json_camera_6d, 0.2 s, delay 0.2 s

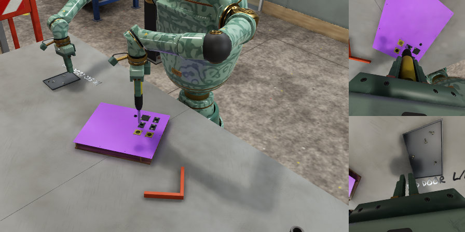R -483 -215 1672, 11 86 49, -63 -32 71, 9. L -132 -95 1329, -3 78 62, -2 -63 78, 30. Base. Camera 972, 4 -78 -63
{"right": {"position": [-0.483, -0.215, 1.672], "rotation": [-0.768, 0.391, -0.508, -0.631, -0.322, 0.706], "gripper": 0.009}, "left": {"position": [-0.132, -0.095, 1.329], "rotation": [-0.999, -0.013, -0.036, -0.020, -0.626, 0.780], "gripper": 0.030}, "base": [0.000, 0.000, 0.000]}

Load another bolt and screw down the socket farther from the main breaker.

{"right": {"position": [-0.526, -0.241, 1.720], "rotation": [-0.916, 0.228, -0.331, -0.401, -0.574, 0.714], "gripper": 0.010}, "left": {"position": [-0.132, -0.096, 1.329], "rotation": [-0.999, -0.013, -0.036, -0.020, -0.625, 0.780], "gripper": 0.020}, "base": [0.000, 0.000, 0.000]}
